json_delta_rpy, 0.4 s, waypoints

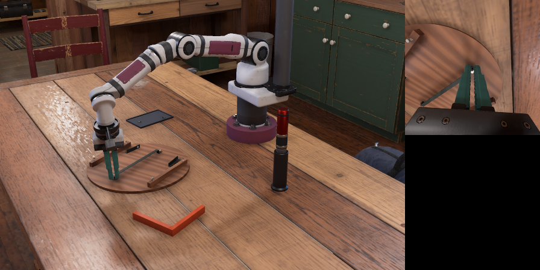R 530 74 790, -8 -12 -99, 93 -36 -3, 6. Camera 964 1347 1509, -45 -79 -41, -86 50 -2

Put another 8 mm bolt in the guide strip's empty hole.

{"arm": {"position": {"x": 0.1, "y": 0.1, "z": -2.3}, "rotation": {"roll": 0.0, "pitch": -0.1, "yaw": 0.0}, "grip": 0.00}}
